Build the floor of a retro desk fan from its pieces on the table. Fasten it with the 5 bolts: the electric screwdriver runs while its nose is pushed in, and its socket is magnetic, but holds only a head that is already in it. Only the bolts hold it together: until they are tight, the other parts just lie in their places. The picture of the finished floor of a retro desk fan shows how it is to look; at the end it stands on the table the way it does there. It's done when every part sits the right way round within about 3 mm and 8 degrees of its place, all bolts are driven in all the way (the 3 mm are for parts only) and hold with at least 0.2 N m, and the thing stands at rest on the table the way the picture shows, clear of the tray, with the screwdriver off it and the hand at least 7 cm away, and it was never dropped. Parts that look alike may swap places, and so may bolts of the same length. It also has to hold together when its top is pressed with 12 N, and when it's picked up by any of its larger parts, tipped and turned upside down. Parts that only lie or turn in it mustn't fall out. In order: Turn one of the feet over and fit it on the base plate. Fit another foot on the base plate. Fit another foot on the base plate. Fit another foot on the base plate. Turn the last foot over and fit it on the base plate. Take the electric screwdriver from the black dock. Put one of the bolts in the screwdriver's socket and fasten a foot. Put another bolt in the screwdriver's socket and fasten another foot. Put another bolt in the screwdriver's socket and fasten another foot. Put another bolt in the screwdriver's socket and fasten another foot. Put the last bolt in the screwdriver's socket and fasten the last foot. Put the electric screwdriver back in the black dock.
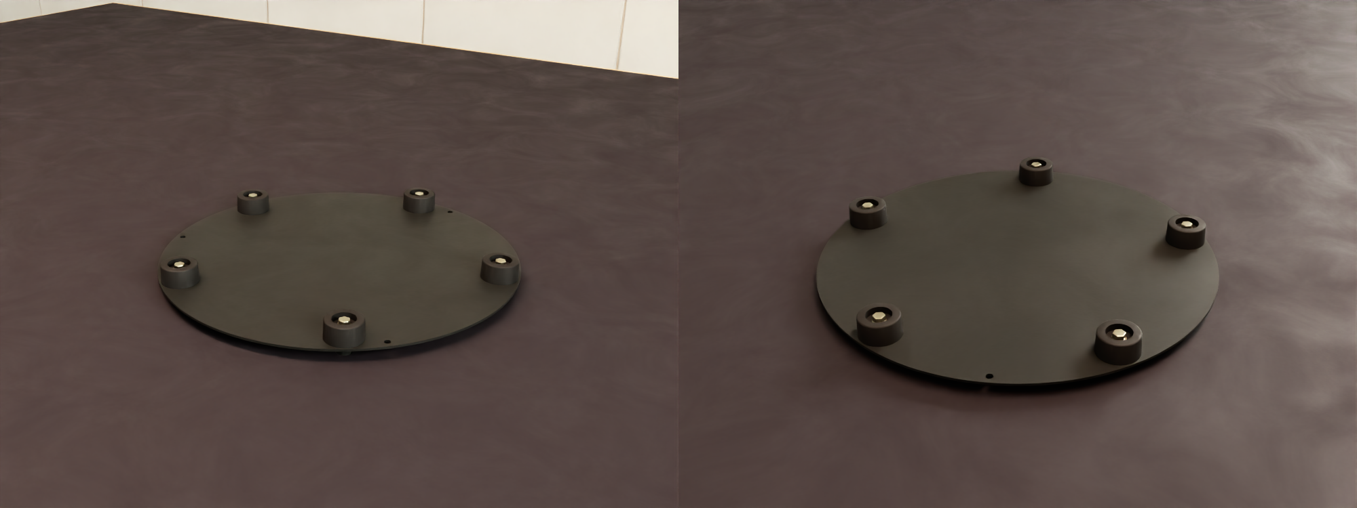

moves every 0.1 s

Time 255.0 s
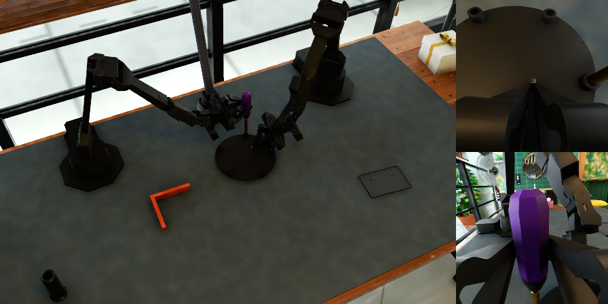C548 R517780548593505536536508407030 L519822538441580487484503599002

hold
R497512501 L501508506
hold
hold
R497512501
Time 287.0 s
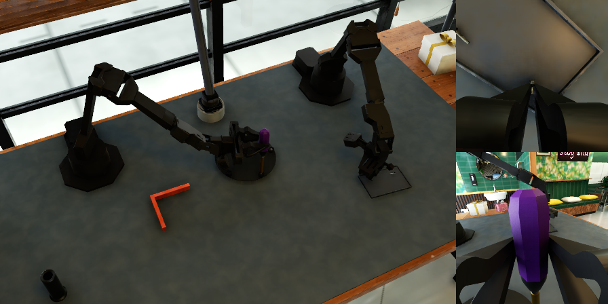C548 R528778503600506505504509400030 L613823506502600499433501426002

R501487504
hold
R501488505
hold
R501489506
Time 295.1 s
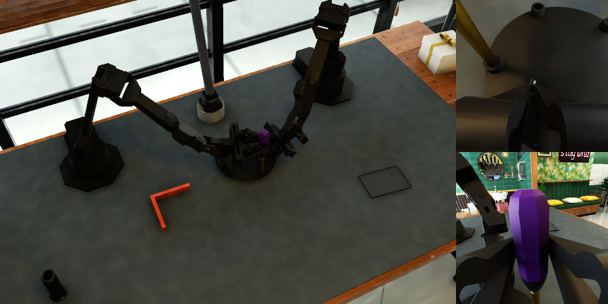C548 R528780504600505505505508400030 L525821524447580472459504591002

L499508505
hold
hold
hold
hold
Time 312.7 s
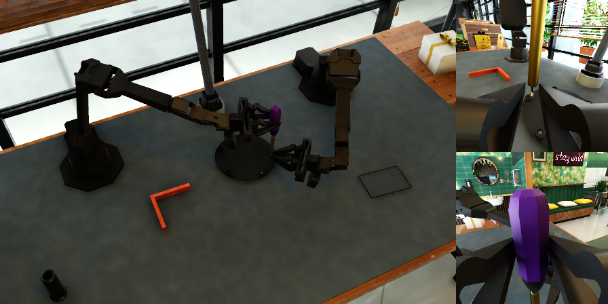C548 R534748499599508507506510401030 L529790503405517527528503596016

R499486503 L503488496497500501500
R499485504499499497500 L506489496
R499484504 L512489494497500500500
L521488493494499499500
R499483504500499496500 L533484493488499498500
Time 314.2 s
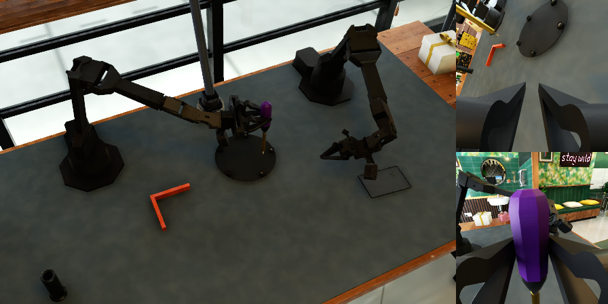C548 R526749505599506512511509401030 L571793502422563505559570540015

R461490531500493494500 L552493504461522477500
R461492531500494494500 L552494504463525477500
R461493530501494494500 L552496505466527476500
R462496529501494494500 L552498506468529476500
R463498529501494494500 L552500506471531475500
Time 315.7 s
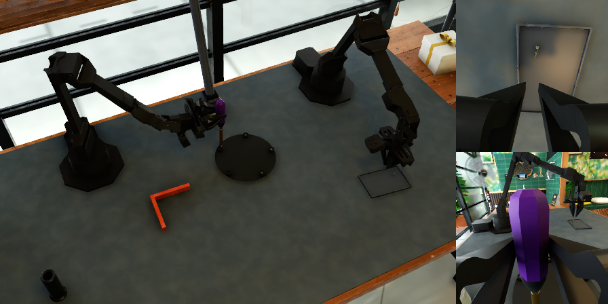C548 R495772530596506527527508404030 L627813509495600498519499402015

R498504505500500497500 L530521506500523489500
R499500505 L521518504500515493500
R499497504 L513514502
R500496503 L507509501
hold
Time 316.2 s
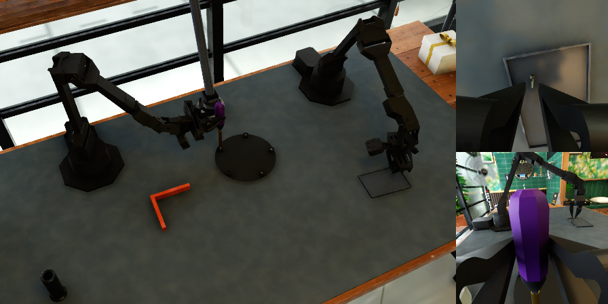C548 R495775531596506527526508404030 L633820511502600500502500400015

hold
hold
hold
hold
hold
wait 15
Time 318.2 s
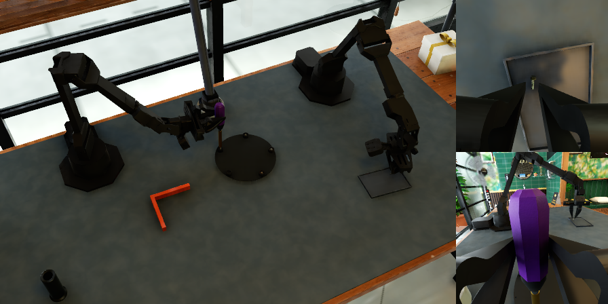C548 R495776531596506527526508404030 L633821511502600500502500400015

hold
hold
hold
hold
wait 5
R500492503 L504497499
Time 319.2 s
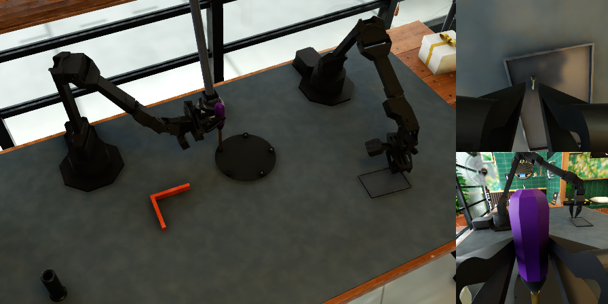C548 R495776531596506527526508404030 L633821511502600500502500400015

R499494505 L504499498
R499495505 L504501498
R499496505 L504503498
R499496504 L504502498
L504501499499500499486
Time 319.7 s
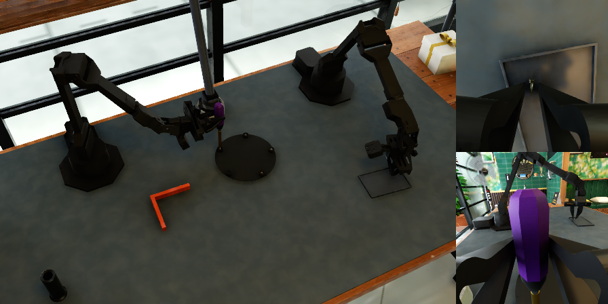C548 R494777531596505527526508404030 L633823510502600500502500400015

R499495503
R498495504
hold
hold
hold
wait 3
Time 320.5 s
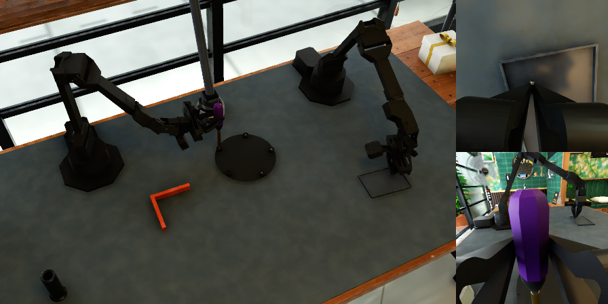C548 R494778532596506527526508404030 L633823511502600500501500400002

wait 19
R501492502
hold
R501493503
hold
R501494503
R501494502
R501495502
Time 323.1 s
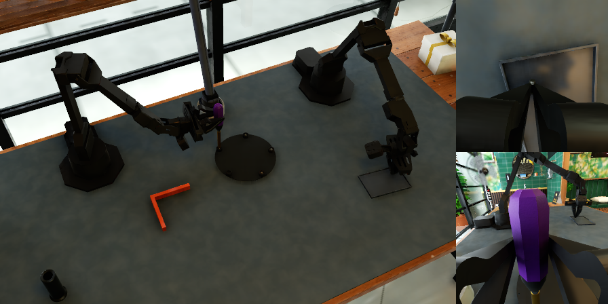C548 R494778532596506527526508404030 L633823511502600500501500400002

R501496501
R501496501
R501496501
hold
R500497500
hold
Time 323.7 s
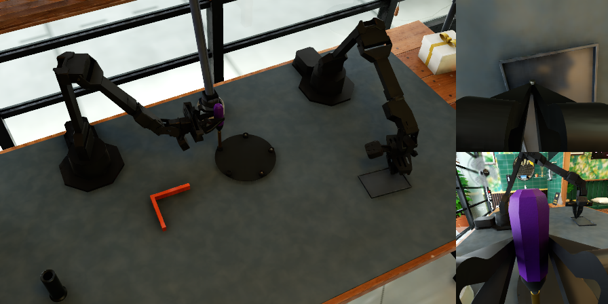C548 R494778532596504527527508404030 L633823511502600500501500400002

hold
R500497500
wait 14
R501492501
R504481502500500497500
R504476501500501496500
R501478497501501496500
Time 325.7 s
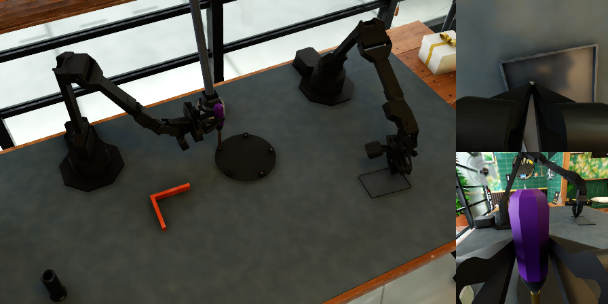C548 R494779532596506527526508404030 L633823511502600500501500400002

R499479495
R499480495501500495500
R499485496
R500490500500500497500
R500494503
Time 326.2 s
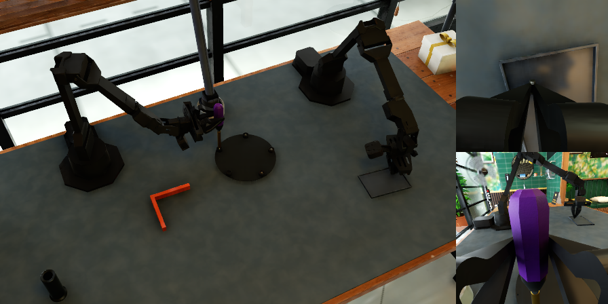C548 R494777531596506526526508404030 L633823511502600500501500400002

R500495504
hold
R500495504
R501495502
R501496502
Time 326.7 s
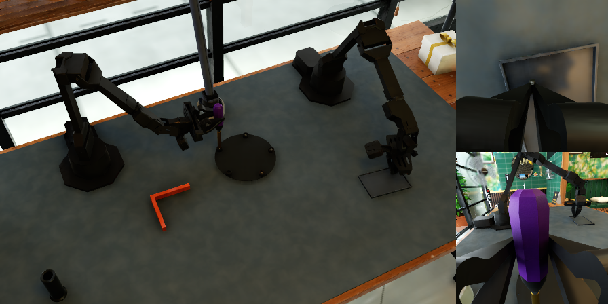C548 R494778532596505526526508404030 L633823511502600500501500400002

R501496502
R501496502
R500497501
hold
hold
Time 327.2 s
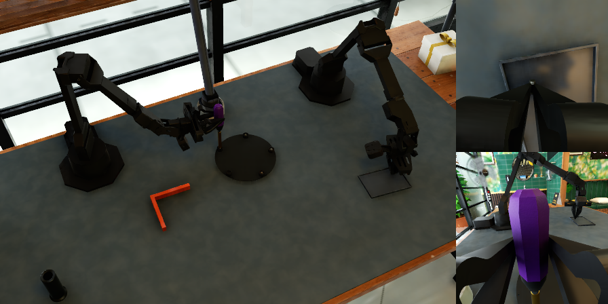C548 R494779532596504526526508404030 L633823511502600500501500400002

R500497501
hold
hold
hold
hold
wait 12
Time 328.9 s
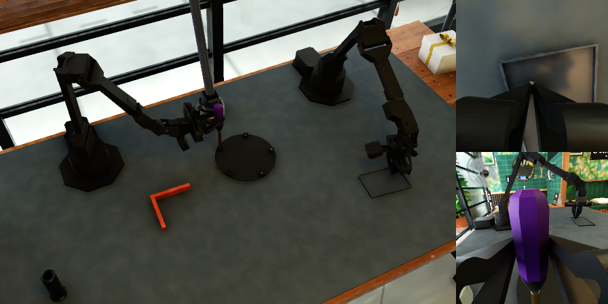C548 R494779532596504526526508404030 L633823511502600500501500400002

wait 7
R500498500 L501487496498500499500
R499500498500501500500 L499475492496499499500
R498504497499501500500 L493468494495495500500
R497508497499501502500 L485463496494490501500
R497511498 L472460498493482503500
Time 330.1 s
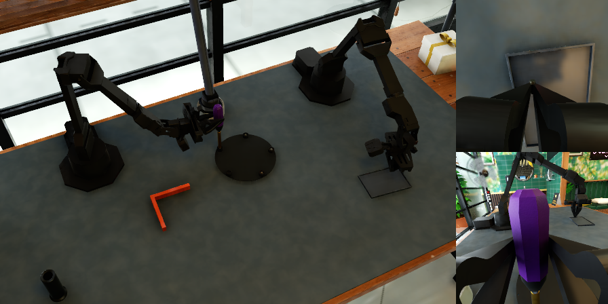C548 R494779532596504526526508404030 L631819511501600499509499400002

R497513498499500503500 L458464502493474506500
L446470505493465509500
L437474506493459511500
R497511497499501504500 L432478507494456512500
L429480508496455514500
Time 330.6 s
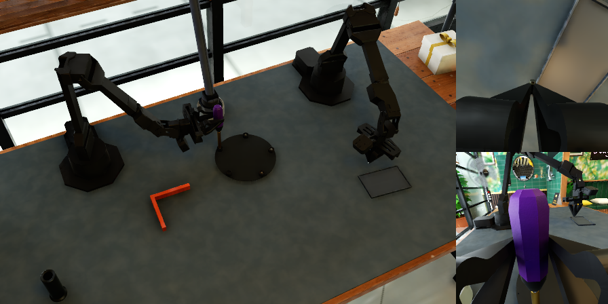C548 R494780532596504526526507404030 L610812515490599492560500420002

L428481509497455515500
R497511498 L428482510499455516500
L428483510501455517500
R497511498 L428484510503455518500
L428484509505456519500
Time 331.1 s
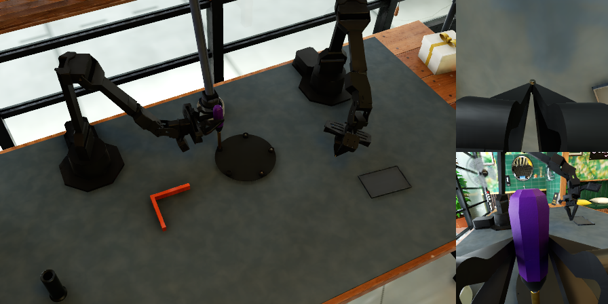C548 R494780532597504526525508404030 L585810519477596487593517468002

L428485509506457519500
L428490509509457519500
R497512498 L427495509512458519500
L427495507514458519500
L427492503515459519500
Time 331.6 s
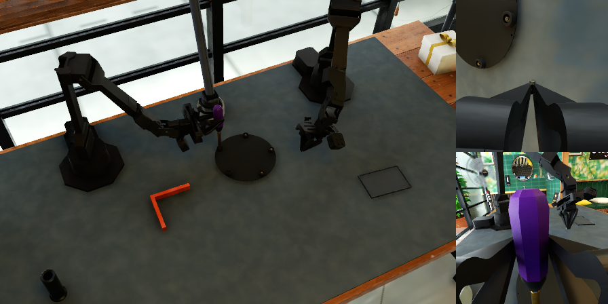C548 R494780532597504526525508404030 L555809524462591484583541538002

L428494503517460519500
L429497503518460519500
R497512498 L429496502519460519500
L429496501520461518500
L430496501522462518500
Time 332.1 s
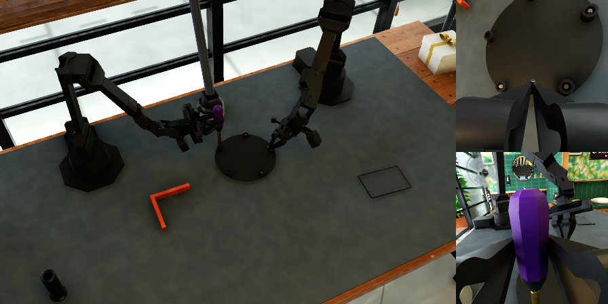C548 R494780532597504526526507404030 L529811528450585485535535587002

R497512498 L431497502523463518500
L435499501522465516500
L439502500519470514500
R497512498 L448506499514477511500
L458510497509484508500
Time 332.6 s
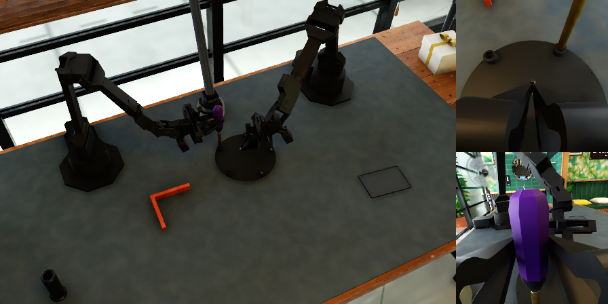C548 R494780532597504526526507404030 L507815530442581487490509599002

R497512498 L470511496505491506500
L479511495502496503500
L489510498
R497512498 L495510501500500500500
L498507503500501500500
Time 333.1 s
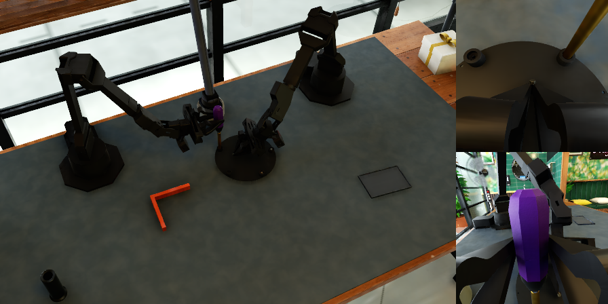C548 R494780532597504526525507404030 L502822530441580487484504599002

L499507505501501499500
hold
L500508505
hold
R497512498
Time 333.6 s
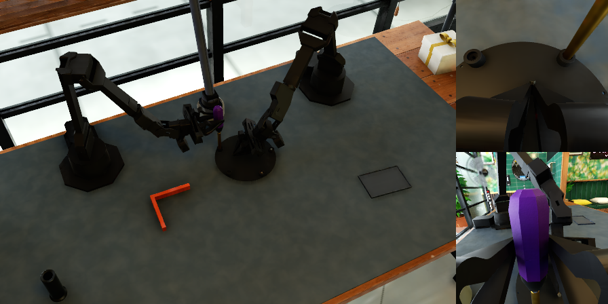C548 R494780532597504526526507404030 L502822530441580487484504599002

hold
hold
hold
hold
hold
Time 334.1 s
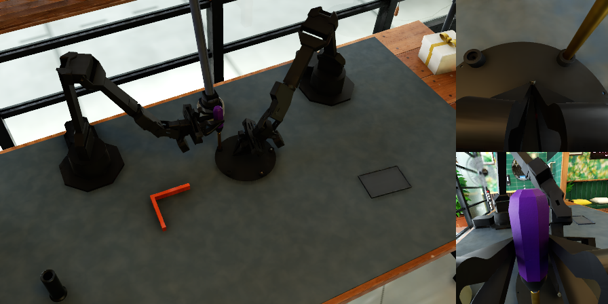C548 R494781532597504526525507404030 L502822530441580487484504599002

hold
hold
hold
hold
hold
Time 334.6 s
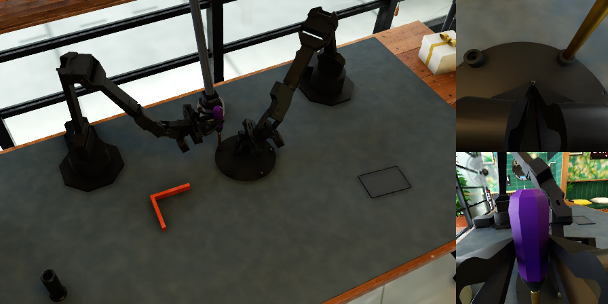C548 R494781532596504526526507404030 L502822530441580487484504599002

hold
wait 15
R499504498499500501500
R501495498499500499500
R502486498500500497500
R503477497500501495500
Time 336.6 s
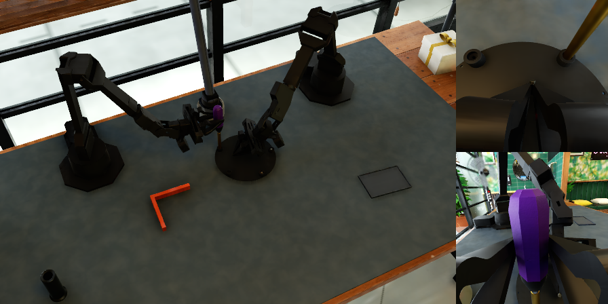C548 R494780532596504526526507404030 L502822530441580487484504599002

R504470497501501493500
R504462498501501492500
R503454498501500492500
R503450499
R502456500
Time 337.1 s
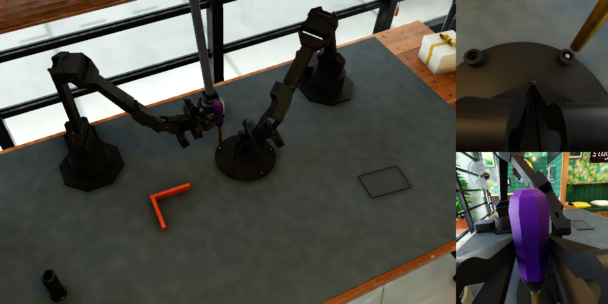C548 R494773532596503527526508404030 L502822530441580487484504599002

R502461499500500495500
R501468499
hold
R502476499
hold
hold
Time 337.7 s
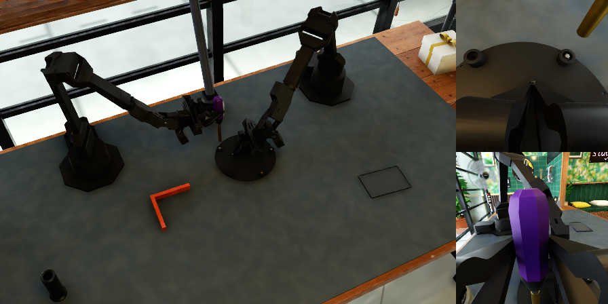C548 R494770532596504527526507404030 L502822530441580487484504599002

hold
hold
hold
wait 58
R502478498 L500507505
R504472496501500493500 L500502504500501499500
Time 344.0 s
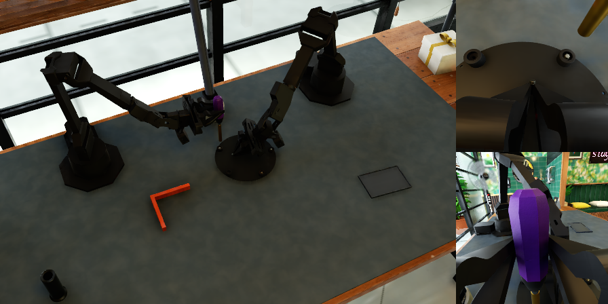C548 R494769532596503527526507404030 L502822530441580487484504599002

R507464492501501492500 L500495503500501500500
R512452485501501491500 L503486500499500501500
R517443479501502491500 L506476497499499502500
R523438472501502492500 L511465494498498505500
R529436468501502493500 L516454489497497508500
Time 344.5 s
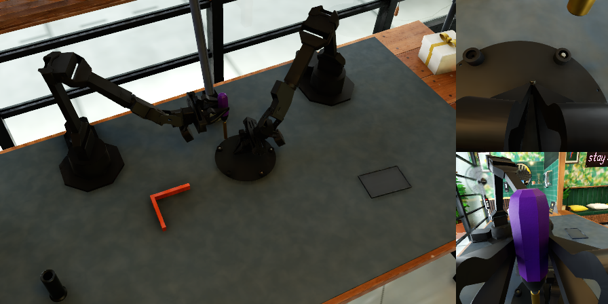C548 R497762528596501526526509404030 L502821531441580489484503599002

R533434464500503495500 L521451485497495513500
R536436462498504496500 L523452482498493517500
R540443460497505498500 L524456479498491521500
R543448459497506499500 L524458476497489523500
R546455457498508501500 L524459473494487525500
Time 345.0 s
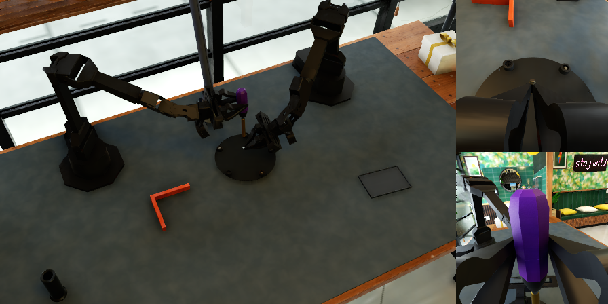C548 R512743513598501521521510403030 L511807525428567483477499597002

R548461456498509502500 L523458471492485526500
R545471457498510501500 L523458470490484525500
R539479462497509500500 L524459469488483524500
R530487474497507499500 L525464468487481522500
R522492487498505498500 L526469468486480521500
